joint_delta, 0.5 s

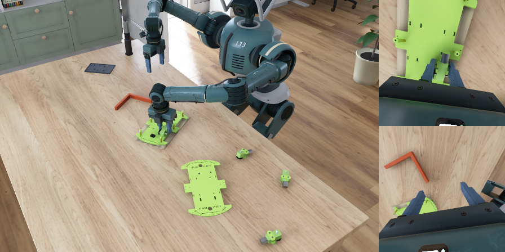R joints 122 56 -109 117 -70 89 125, 389 -228 164, 0 1 -100, -92 -39 0, 88. L joints 94 18 -104 71 -72 81 -100, 518 71 32, -15 -9 -98, -50 86 0, 32. Torso joints 256. Base. Camera 1120 1169 1017, -44 -66 -61, -83 55 0

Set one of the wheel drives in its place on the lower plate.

L502506497512490491505468 B500500500
